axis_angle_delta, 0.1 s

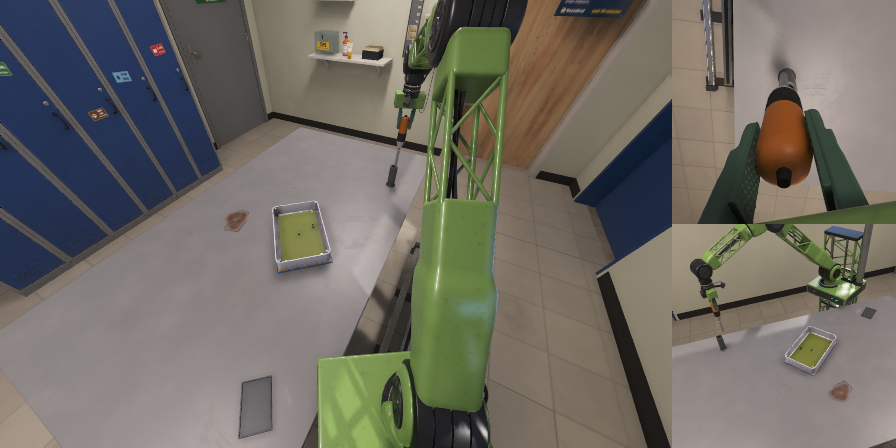R 975 -166 322, 0 0 -100, 18 98 0, 36. Base. Head -4 46. Camera 21 189 745, 69 -5 -72, -7 -100 0

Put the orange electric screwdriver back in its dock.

position: 0.0 0.0 0.1; gripper: 0.0
base: 0.1 0.0 0.0
